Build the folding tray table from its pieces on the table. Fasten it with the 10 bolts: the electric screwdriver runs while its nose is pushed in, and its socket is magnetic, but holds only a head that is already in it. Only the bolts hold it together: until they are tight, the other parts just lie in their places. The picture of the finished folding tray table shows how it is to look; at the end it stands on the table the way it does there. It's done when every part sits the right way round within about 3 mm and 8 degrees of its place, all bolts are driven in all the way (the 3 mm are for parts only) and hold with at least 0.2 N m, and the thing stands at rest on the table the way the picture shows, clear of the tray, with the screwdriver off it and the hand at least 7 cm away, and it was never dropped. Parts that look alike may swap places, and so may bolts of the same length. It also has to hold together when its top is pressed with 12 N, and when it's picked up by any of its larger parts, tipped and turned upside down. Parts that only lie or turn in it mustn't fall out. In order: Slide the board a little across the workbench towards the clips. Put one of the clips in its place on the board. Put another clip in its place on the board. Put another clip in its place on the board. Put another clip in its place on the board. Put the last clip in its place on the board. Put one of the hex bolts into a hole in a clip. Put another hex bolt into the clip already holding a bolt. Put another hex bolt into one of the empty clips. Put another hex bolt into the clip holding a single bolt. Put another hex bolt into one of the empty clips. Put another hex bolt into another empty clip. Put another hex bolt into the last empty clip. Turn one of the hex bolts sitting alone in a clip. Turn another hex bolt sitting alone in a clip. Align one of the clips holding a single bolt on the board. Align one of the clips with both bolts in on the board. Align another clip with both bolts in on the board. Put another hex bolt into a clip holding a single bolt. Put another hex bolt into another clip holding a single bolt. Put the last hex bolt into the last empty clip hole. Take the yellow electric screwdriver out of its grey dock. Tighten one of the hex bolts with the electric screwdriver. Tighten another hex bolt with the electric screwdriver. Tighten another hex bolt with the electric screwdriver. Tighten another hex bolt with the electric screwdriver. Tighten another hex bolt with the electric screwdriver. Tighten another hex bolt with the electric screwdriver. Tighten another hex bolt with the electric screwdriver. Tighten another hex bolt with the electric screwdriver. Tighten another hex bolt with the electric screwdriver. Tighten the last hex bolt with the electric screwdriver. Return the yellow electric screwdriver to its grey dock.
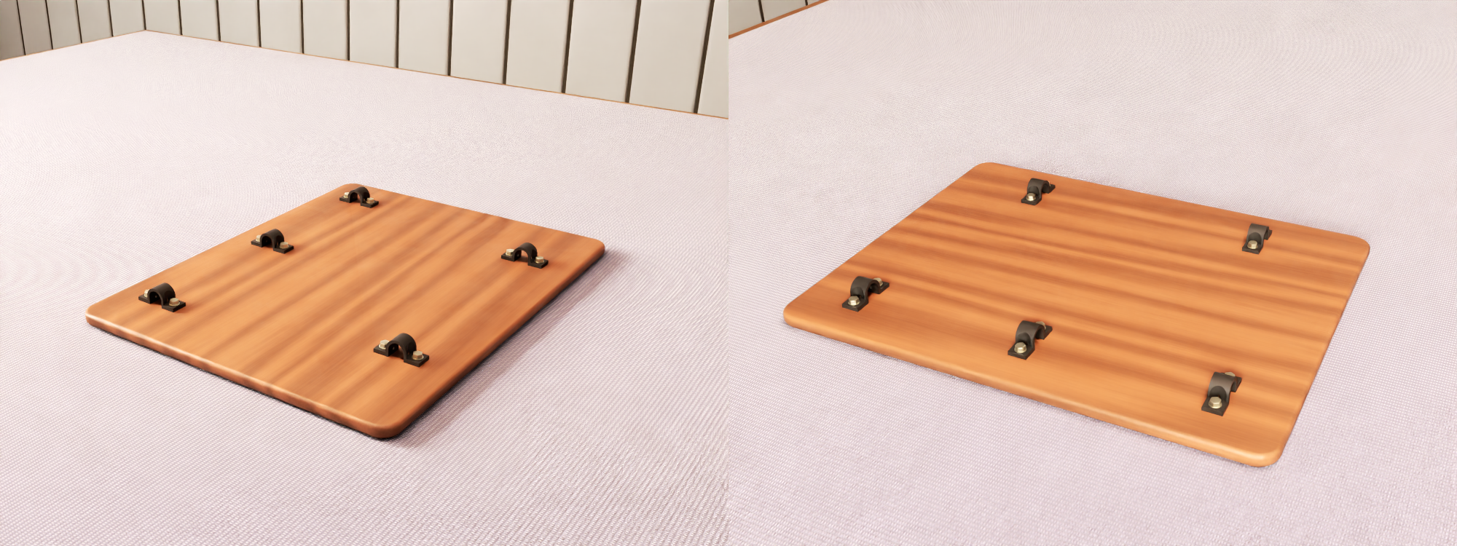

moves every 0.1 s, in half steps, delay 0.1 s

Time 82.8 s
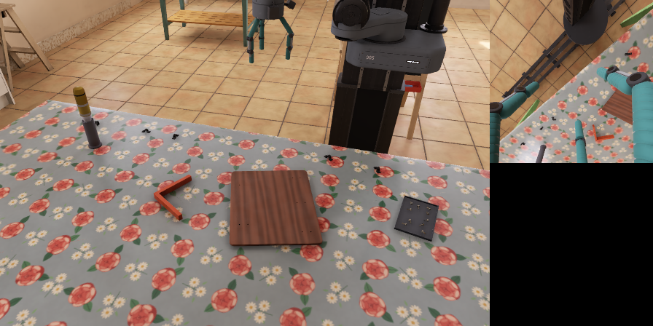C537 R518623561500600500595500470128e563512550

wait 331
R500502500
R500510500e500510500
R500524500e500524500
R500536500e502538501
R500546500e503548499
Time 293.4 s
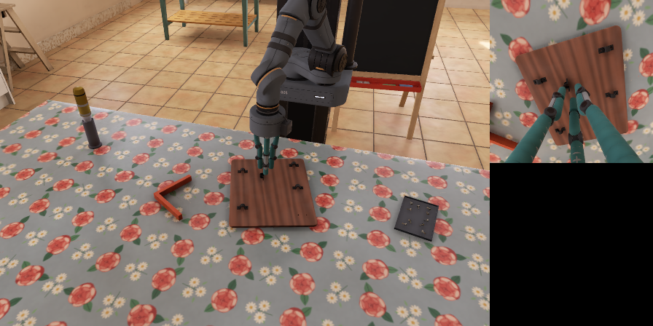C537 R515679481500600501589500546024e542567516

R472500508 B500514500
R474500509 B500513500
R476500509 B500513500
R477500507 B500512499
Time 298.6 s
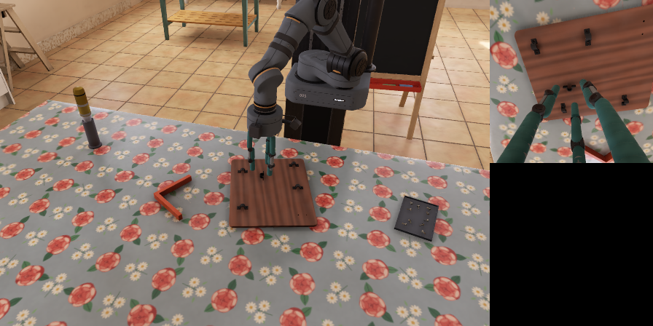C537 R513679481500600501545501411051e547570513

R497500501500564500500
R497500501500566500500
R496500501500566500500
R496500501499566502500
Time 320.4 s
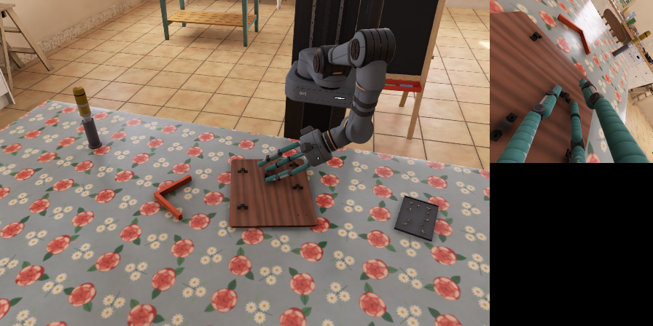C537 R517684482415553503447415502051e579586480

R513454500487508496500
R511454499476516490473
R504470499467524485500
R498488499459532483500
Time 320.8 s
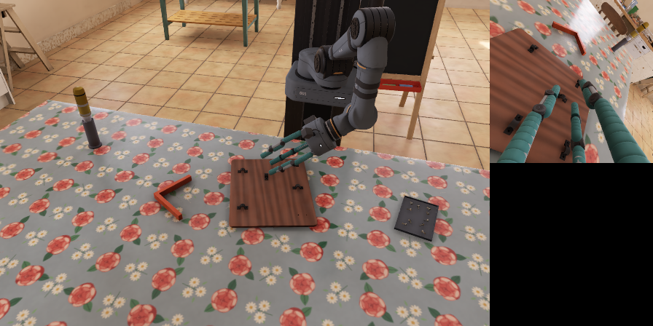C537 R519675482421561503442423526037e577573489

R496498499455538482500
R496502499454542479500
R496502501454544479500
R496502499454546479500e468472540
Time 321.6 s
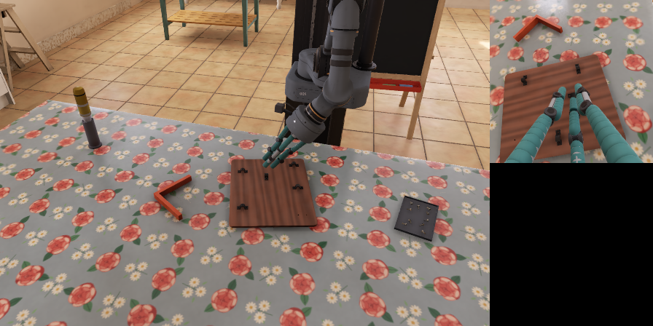C537 R518676482445583502467476591024e563561504

R498504499467554477500
R497506497469554478500
R496506499472556476500
R496504499476558476500
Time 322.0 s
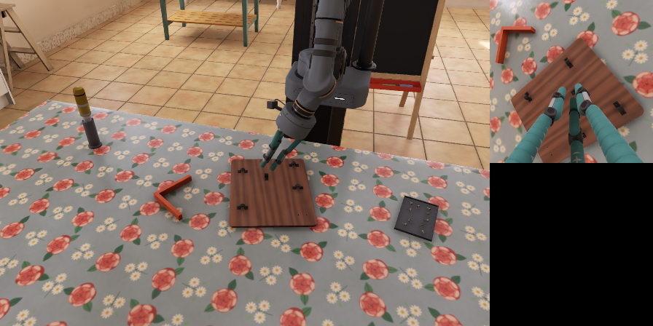C537 R517677482461592502506501600024e555558509

R498504499478558476500
R498506499480558477500
R496506499483560476500
R496506501487560475500
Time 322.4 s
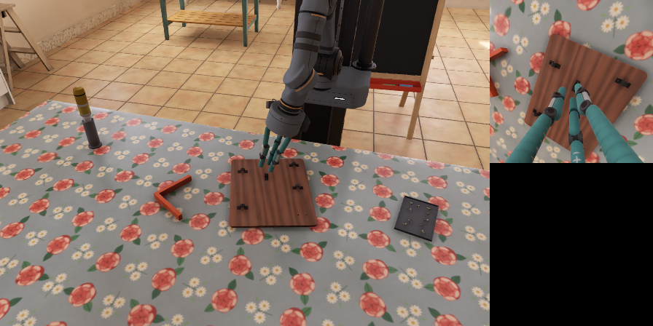C537 R516678482480598501555510583024e547558512

R496506501489560476500
R498506499490556478500
R498504499493546481500
R498502499497536484500
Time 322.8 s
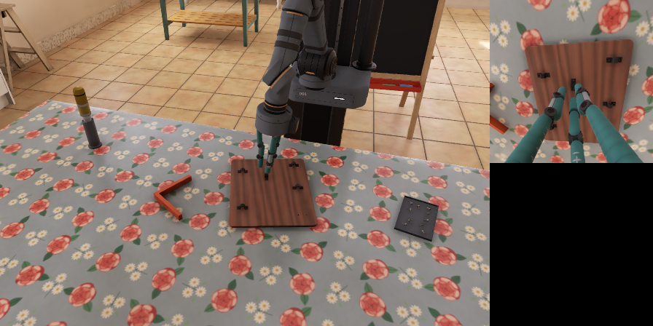C537 R515679482495600500583504555024e539559512

R500502500499526489500
R500502500500516494500
hold
hold
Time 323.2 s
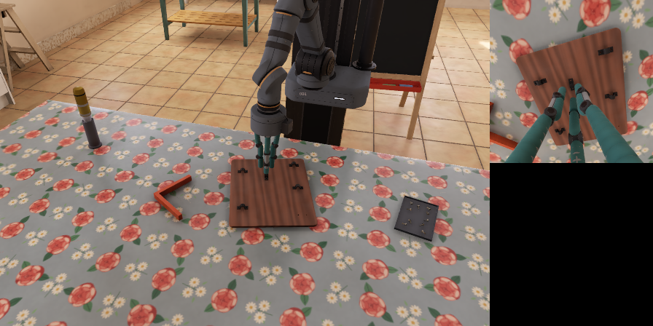C537 R515679482499600500589500546024e536559512

hold
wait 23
R500504500
R501516498
R502536494
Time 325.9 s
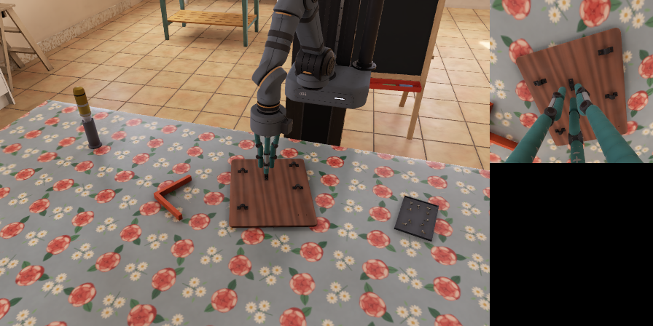C537 R515681481499600500588500547024e535560511

R502542492502498501500
R502528494
hold
hold
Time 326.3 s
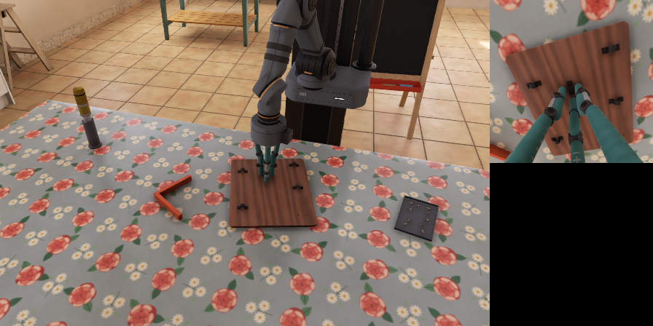C537 R516687480499600501588500547024e534564507

hold
hold
hold
hold
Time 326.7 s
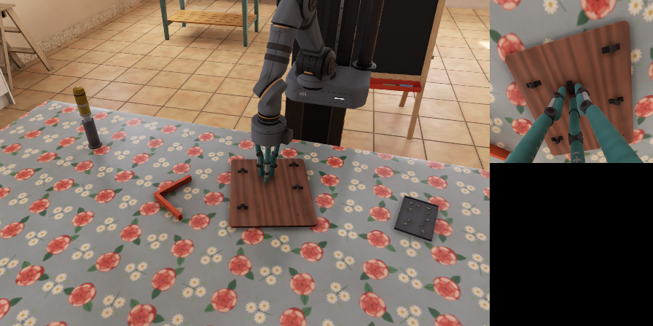C537 R516687480499600501588500547024e534563507

hold
hold
hold
R500500500500500500487
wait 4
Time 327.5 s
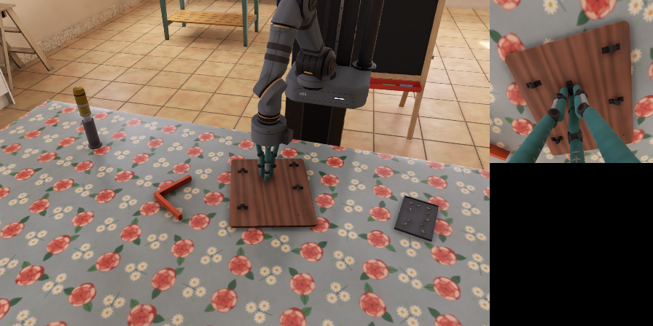C537 R516687480499600501588500547014e534563507

hold
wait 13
R500488500
R501474498500502500500
R507460485500516500500
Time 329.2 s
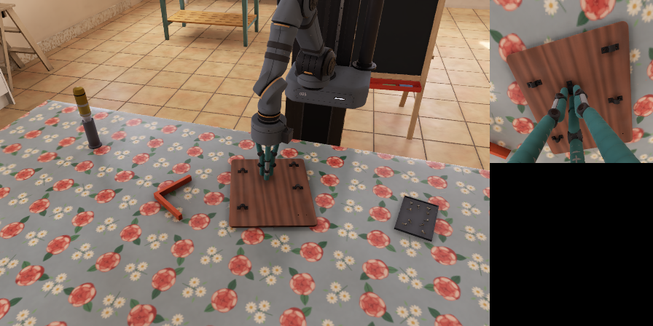C537 R516684480499600501588500547014e535562508

R512454468500532500500
R521466452500548500500
R526486443500560500500
R530496438500568500500
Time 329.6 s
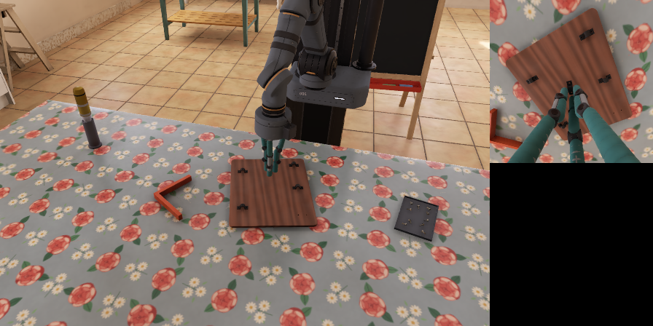C537 R520677471499600501599501515014e540562507

R531498436498568499500
R531498434497568501500
R532500432497570501500
R530500430497570501500
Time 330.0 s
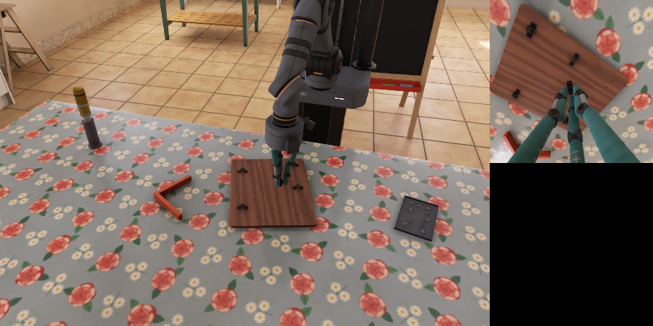C537 R527676457499600501593501463014e545567499

R530498432498568499500
R529500436498566499500
R527506441497562501500
R523518455497550501500
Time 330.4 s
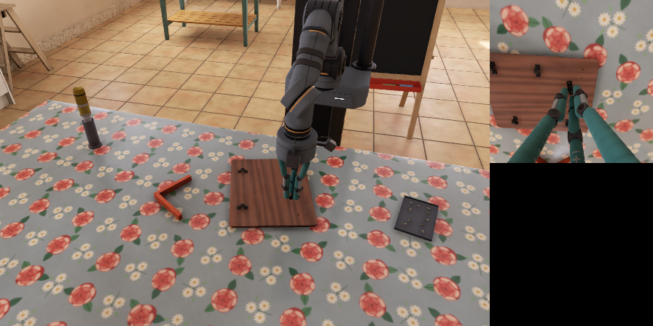C537 R534677442499600501561501420014e549574491

R518528470497534501500
R509530486498518499500
R501526496
R500516500498500499500
